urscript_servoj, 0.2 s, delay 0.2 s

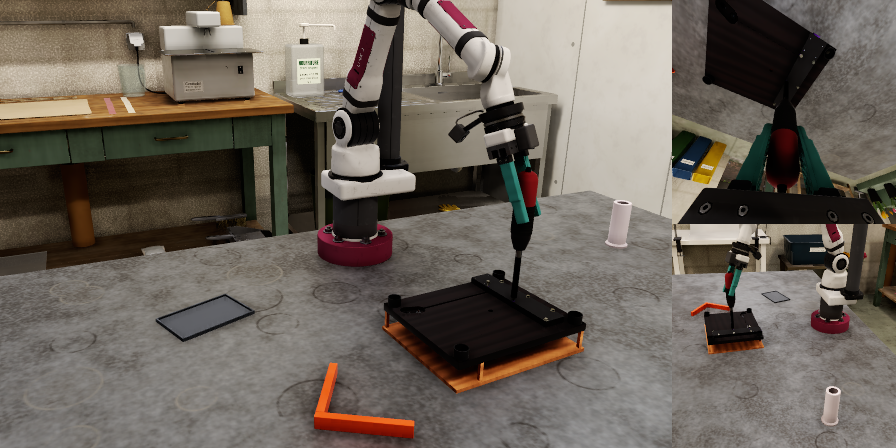R joints -10 16 106 -2 43 -34, 442 101 220, 33 16 -93, -44 90 0, 34. Camera 1182 -538 537, -87 36 -34, 38 92 0
servoj([-0.1727, 0.2853, 1.8451, -0.0330, 0.7587, -0.5873])
rq_move(147)

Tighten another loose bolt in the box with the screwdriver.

servoj([-0.1726, 0.2900, 1.8548, -0.0242, 0.7396, -0.5865])
rq_move(255)
